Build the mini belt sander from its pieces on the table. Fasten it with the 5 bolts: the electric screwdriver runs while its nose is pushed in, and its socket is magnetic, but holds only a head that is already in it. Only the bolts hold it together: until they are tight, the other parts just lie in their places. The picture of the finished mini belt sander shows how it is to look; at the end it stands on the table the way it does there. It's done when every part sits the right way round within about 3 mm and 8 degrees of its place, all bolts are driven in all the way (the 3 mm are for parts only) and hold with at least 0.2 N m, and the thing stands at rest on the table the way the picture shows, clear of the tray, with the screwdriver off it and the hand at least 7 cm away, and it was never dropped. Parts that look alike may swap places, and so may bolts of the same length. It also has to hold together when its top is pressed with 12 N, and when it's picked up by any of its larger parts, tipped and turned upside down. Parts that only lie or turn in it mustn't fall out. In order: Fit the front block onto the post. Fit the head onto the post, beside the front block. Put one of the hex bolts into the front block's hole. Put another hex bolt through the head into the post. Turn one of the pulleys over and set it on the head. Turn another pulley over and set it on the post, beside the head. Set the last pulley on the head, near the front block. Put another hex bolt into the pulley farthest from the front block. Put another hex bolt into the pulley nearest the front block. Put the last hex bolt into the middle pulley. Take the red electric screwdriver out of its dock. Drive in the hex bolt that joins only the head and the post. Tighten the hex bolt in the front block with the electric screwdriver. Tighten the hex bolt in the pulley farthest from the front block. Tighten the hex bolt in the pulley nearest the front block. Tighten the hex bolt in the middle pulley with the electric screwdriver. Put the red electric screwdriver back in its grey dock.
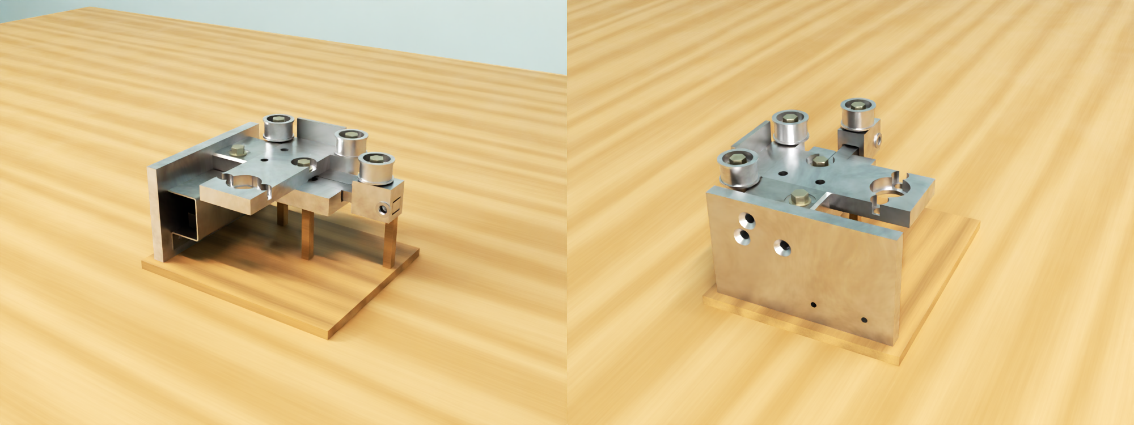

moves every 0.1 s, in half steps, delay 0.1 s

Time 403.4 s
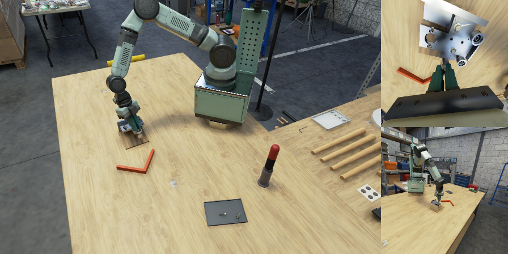C541 R438690461528594483556499583011e455570509

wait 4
R500500500500500500515
R500500500500500500506
hold
hold
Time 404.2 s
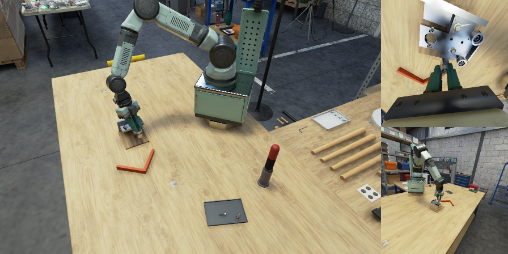C541 R438690461528594483556499583022e455570509

hold
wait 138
R500486500
R502468498
R514462485500496500500
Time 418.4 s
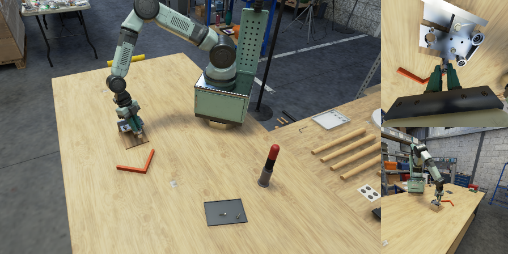C541 R438688461528594483556499583017e456568509

R535468465500492502500
R555476446503488504500
R567484433503488506500
R573490428503486508500
